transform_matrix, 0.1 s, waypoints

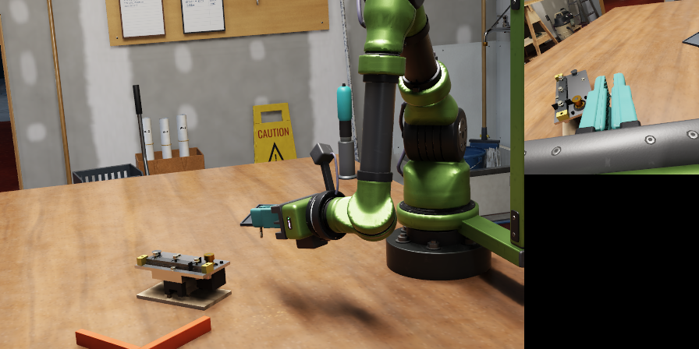R 295 14 123, 49 -86 -17, -87 -49 -1, 8. Camera 561 1185 455, -22 -95 -22, -97 24 -7
matrix: 0.076 -0.870 0.486 0.295 -0.149 -0.492 -0.858 0.014 0.986 -0.007 -0.167 0.123; gripper: 0.008

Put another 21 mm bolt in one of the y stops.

matrix: 0.083 -0.874 0.480 0.311 -0.153 -0.487 -0.860 0.018 0.985 -0.002 -0.174 0.121; gripper: 0.000
